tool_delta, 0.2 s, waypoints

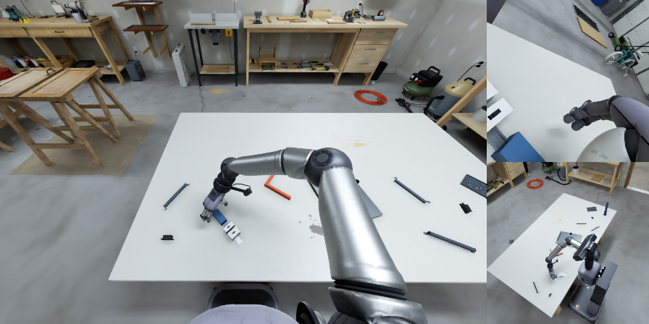R -102 610 269, 0 100 1, -73 1 -69, 76, tips 13 -6 104, 20 82 105, 5 85 105, -9 34 56. Base. Head 0 50. Camera 1438, 0 76 65, 100 0 0

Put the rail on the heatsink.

R506499508500500501478t500514500i500488500m500488500r500500501 B500500500
